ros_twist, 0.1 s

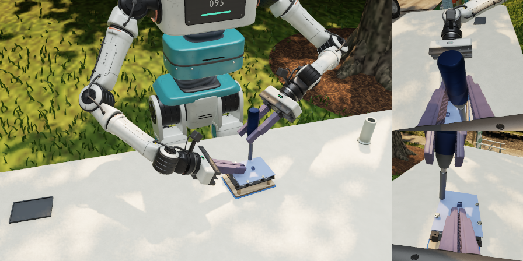R 460 -39 64, -2 90 -43, 100 3 1, 2. L 423 -9 159, 15 -83 -53, -99 -17 -1, 32. Base. Camera 1190 -456 831, -75 28 -60, 35 94 0

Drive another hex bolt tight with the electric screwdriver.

right_twist: {linear: {x: 0.000, y: 0.000, z: 0.000}, angular: {x: 0.00, y: 0.00, z: 0.00}}
right_gripper: {position: 0.006}
left_twist: {linear: {x: 0.000, y: 0.000, z: -0.006}, angular: {x: 0.00, y: 0.00, z: 0.00}}
left_gripper: {position: 0.023}
cmd_vel: {linear: {x: 0.000, y: 0.000}, angular: {z: 0.00}}
